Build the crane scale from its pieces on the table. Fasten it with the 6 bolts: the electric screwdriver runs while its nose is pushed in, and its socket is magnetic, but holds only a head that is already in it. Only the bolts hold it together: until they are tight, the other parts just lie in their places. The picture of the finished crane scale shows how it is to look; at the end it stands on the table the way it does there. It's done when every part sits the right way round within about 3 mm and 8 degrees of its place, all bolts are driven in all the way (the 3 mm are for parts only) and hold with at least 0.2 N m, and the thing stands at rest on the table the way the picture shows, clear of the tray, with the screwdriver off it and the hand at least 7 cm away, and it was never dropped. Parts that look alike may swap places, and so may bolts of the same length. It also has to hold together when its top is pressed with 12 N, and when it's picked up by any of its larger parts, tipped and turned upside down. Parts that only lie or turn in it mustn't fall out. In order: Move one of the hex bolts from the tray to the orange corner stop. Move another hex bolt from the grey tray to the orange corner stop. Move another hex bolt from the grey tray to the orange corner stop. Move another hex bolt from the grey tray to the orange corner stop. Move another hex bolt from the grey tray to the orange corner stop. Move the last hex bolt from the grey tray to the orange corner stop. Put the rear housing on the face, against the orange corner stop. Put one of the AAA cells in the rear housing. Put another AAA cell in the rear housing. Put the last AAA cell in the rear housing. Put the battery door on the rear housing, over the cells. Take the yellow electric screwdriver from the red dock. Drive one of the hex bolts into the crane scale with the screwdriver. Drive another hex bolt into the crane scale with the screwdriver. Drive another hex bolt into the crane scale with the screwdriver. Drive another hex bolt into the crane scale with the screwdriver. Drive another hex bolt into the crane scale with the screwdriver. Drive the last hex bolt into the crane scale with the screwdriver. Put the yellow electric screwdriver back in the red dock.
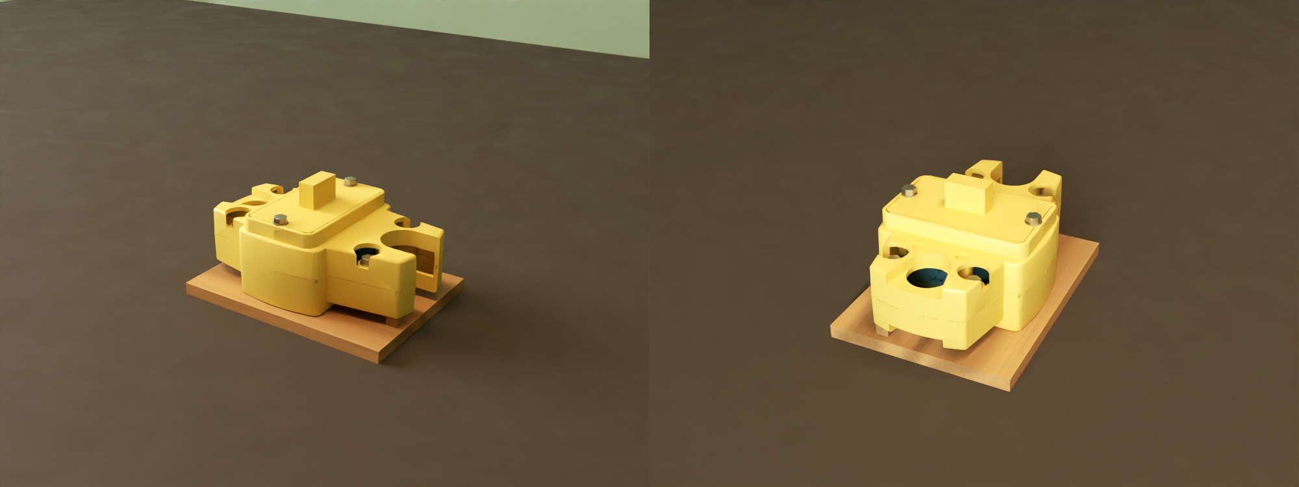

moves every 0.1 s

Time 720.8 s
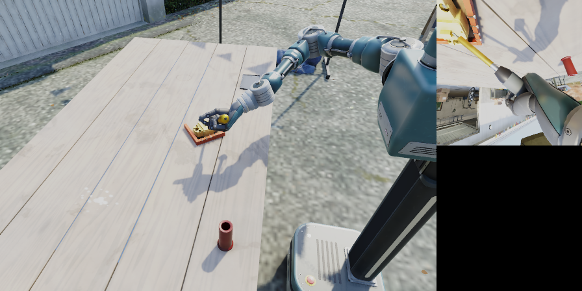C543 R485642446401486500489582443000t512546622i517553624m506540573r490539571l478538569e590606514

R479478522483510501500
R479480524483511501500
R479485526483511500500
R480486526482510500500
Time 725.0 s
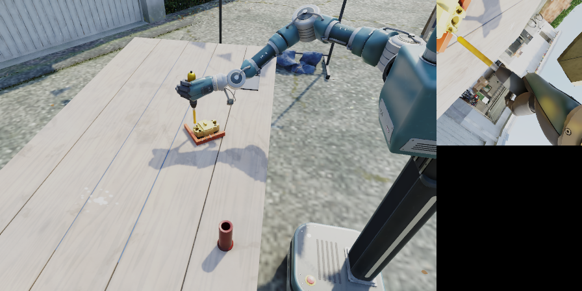C543 R462640488415507553449514415000t512546622i517553624m506540573r490539571l478538569e581588510

hold
hold
hold
hold
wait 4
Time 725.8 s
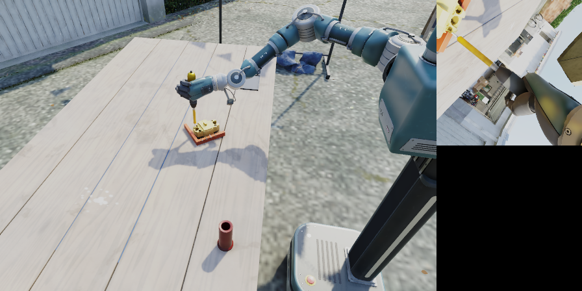C543 R462639487415507553449514415000t512546622i517553624m506540573r490539571l478538569e581588510

hold
hold
hold
hold
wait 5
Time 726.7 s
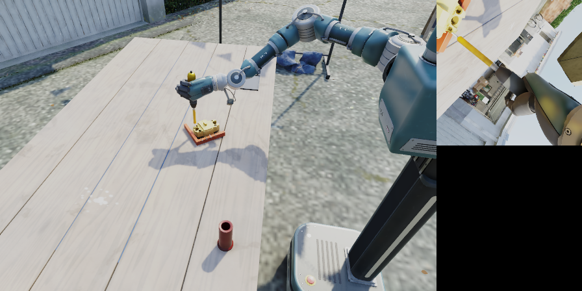C543 R462640487415507553449514415000t512546622i517553624m506540573r490539571l478538569e581588510

hold
hold
hold
hold
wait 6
